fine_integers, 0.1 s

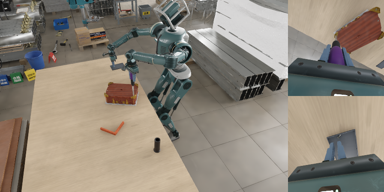R 487 -405 38, 1 4 -100, -2 -100 -4, 11. L 447 220 276, 0 0 -100, 31 -95 0, 34. Base. Camera 767 1464 1185, -24 -72 -65, -95 33 -2
48652,-40455,3754,-31024,294,-131,1117,44749,22022,27571,30991,4941,6,3447,0,0,0

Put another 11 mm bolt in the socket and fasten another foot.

48625,-41335,3256,-31372,980,-121,1117,44740,21990,27675,30987,4940,-5,0,4,6,-2
